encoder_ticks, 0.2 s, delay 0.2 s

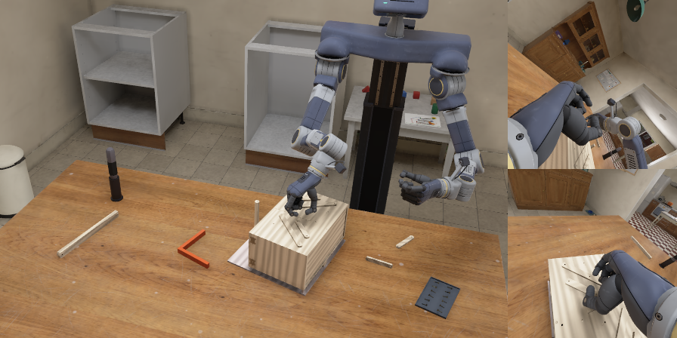R joints 6 53 -32 67 -10 -88 78, 681 -176 208, 26 11 -96, 59 -81 6, 12, tips 17 28 106, 17 66 108, 6 43 74, -10 41 66, -21 39 59. L joints 46 35 -53 79 124 -47 7, 577 90 342, -4 -98 20, -100 3 -6, 12, tips 18 -28 106, 18 -66 108, 6 -43 74, -10 -40 66, -22 -39 60. Torso joints 603. Base. Camera 2016 47 1230, -81 -23 -53, -28 96 2
2114,2645,1682,2807,1931,1047,2938,12,17,28,106,17,66,108,6,43,74,-10,41,66,-21,39,59,2572,2447,1439,2944,3459,1516,2130,12,18,-28,106,18,-66,108,6,-43,74,-10,-40,66,-22,-39,60,603,0,0,2048

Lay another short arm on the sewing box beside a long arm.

2191,2550,1707,2966,1969,1130,2905,12,17,27,106,17,66,108,6,43,74,-10,41,66,-21,39,59,2507,2467,1473,2814,3455,1329,1840,12,18,-28,106,18,-66,108,6,-43,74,-10,-40,66,-22,-39,60,603,0,0,2048
